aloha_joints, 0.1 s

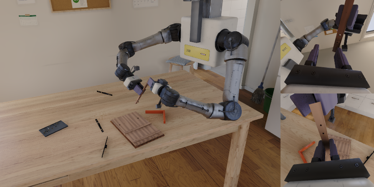R joints 71 35 -87 93 127 -49 -80, 504 -21 232, -20 83 -53, 93 33 16, 16. L joints 26 22 -27 102 120 -69 91, 456 42 295, -19 -98 11, 92 -14 37, 46. Torso joints 538. Base. Camera 1133 931 763, -49 -76 -43, -83 56 -4
[0.451, 0.378, -0.468, 1.774, 2.095, -1.196, 1.593, 0.49, 1.236, 0.612, -1.514, 1.632, 2.212, -0.848, -1.397, 0.17, 0.538, 0.000, 0.000, 0.000]

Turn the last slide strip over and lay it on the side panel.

[0.515, 0.378, -0.530, 1.803, 2.021, -1.236, 1.566, 0.49, 1.286, 0.576, -1.572, 1.576, 2.156, -0.934, -1.468, 0.00, 0.536, 0.000, 0.000, 0.000]
